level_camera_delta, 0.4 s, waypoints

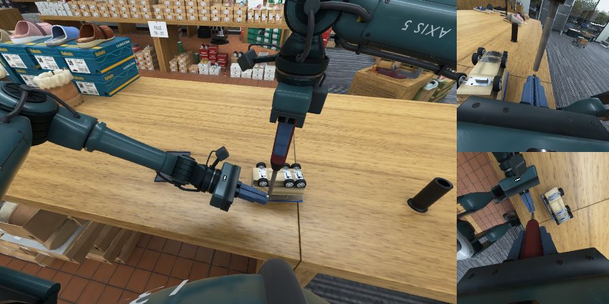R 101 229 280, 0 100 -1, 35 1 94, 29. L 85 409 280, 94 27 -21, -22 0 -98, 2. Base. Head 13 42. Camera 504, 0 67 74, 100 0 0

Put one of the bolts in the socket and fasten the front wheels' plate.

R499500500500500500471 L502500499500500500498 B500500500 E500500
